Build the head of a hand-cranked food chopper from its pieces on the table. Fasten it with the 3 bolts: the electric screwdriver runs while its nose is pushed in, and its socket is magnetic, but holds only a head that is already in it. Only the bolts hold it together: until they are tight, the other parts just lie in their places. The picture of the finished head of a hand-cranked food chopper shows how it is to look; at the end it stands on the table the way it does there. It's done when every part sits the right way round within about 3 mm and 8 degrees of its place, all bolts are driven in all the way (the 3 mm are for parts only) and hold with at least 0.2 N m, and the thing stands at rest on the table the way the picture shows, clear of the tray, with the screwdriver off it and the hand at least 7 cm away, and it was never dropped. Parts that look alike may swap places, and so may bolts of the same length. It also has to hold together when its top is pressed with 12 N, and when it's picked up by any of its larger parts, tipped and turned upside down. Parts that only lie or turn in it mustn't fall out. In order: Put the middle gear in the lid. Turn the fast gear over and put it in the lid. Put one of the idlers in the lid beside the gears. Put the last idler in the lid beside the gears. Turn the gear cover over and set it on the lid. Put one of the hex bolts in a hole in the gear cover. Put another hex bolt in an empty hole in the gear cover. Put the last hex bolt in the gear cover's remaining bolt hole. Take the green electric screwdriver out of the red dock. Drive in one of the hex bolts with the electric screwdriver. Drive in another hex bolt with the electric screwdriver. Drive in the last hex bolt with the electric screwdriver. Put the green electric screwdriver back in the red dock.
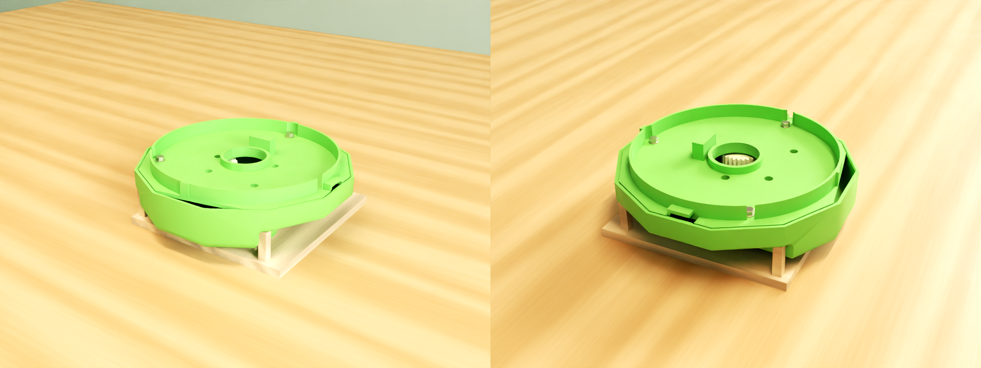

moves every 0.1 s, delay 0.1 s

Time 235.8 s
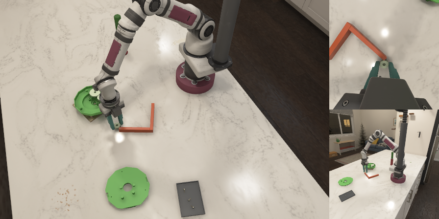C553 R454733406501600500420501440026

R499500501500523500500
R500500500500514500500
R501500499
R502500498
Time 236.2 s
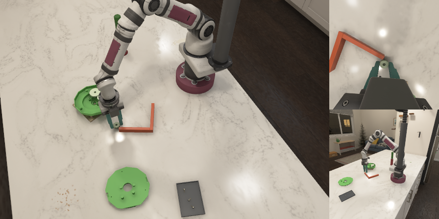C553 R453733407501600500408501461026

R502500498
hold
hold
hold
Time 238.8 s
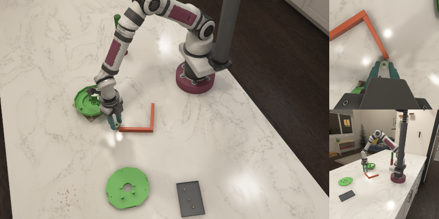C553 R453733407501600500449501414026

R499500500500476500500
hold
R501500499
R502500498500500500500
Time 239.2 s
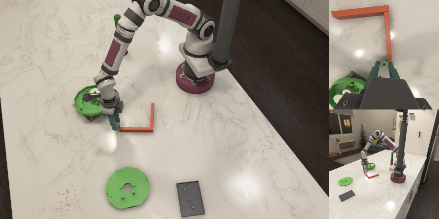C553 R453733407501600501480501402026

R502500498
hold
hold
hold
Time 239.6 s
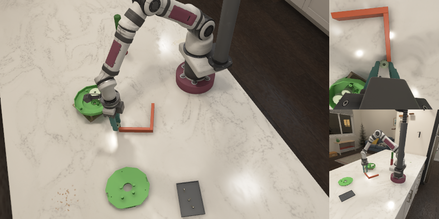C553 R454733406501600501480501402026

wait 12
R499500501
R498500502500501500500
R498500502500512500500
R499500501500523500500
R500500500500519500500
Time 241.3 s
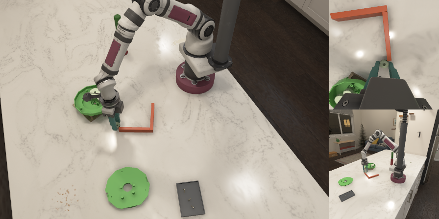C553 R453733406501600501473501404026

hold
R501499499
R502499498
R502500498
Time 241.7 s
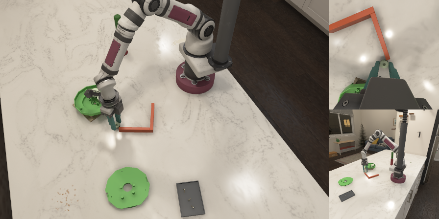C553 R453733406501600501457501410026

hold
hold
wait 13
R501500500
R499500501
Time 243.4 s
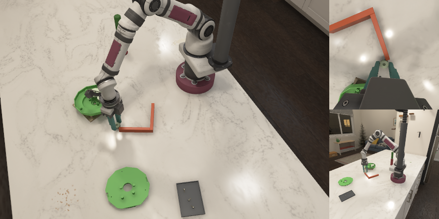C553 R453733406500600501457501410026

R499500501499508500500
R499500501500521500500
R500500501500529500500
R500500500500532500500
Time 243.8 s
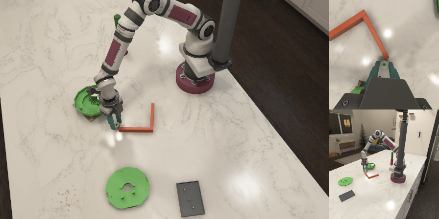C553 R453733407501600500439501421026

R500500500500532500500
R500500500500531500500
R500500500500531500500
R500500500500532500500
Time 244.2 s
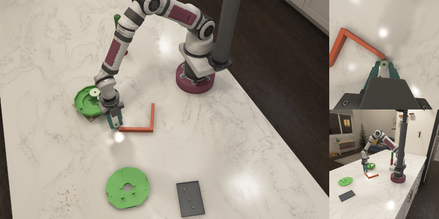C553 R453733407500600500409500458026

R500500500500523500500
R500500500500510500500
R501500500
R502500498
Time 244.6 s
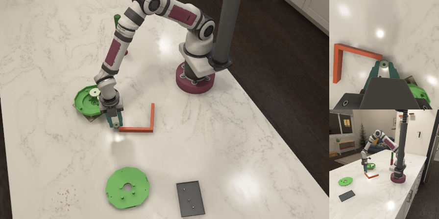C553 R453733406500600500401500484026

R502500498
hold
hold
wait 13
R499500501
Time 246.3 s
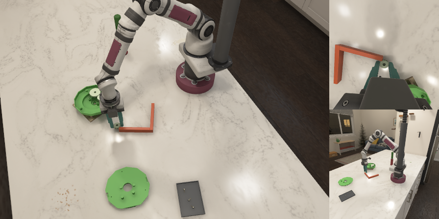C553 R454733406500600500401500484026

R498500502
hold
hold
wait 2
R501500498
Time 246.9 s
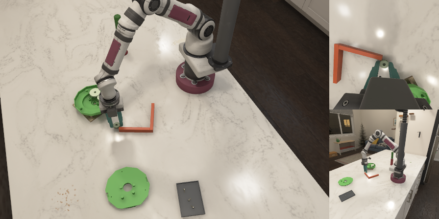C553 R454733406500600500401500484026

R502500498
hold
hold
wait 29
R498500502
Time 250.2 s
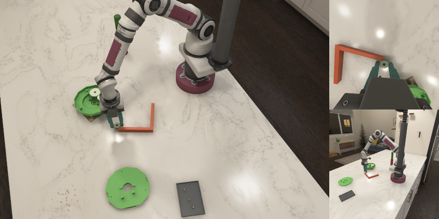C553 R454733406500600500401500484026

R496499504
R495496506500502500500
R495495506500504500500
R494501508500507500500
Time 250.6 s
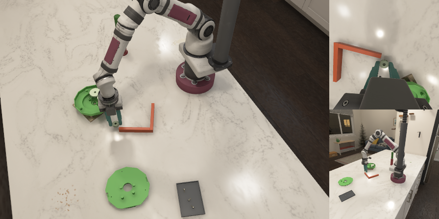C553 R452732408500600499401500486026

R493507509500510500500
R494508508500510500500
R496506506501508500500
R497504503
